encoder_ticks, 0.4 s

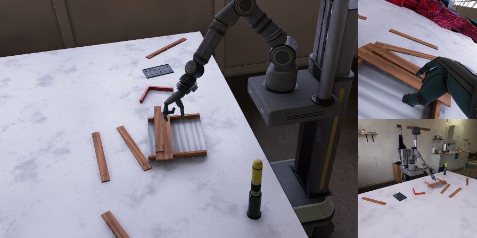R joints 27 35 32 113 46 0 -37, 541 78 838, 0 39 -92, 99 -12 -5, 32, tips 13 9 104, 13 70 105, 5 37 62. Torso joints 512. Base. Camera 678 1388 1802, -9 -80 -59, -98 16 -6
2354,2446,2408,3331,2571,2046,1630,32,13,9,104,13,70,105,5,37,62,512,0,0,2048

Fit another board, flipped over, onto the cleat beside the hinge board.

2484,2506,2394,3220,2534,2176,1543,32,13,8,104,13,71,105,5,37,63,513,0,0,2048
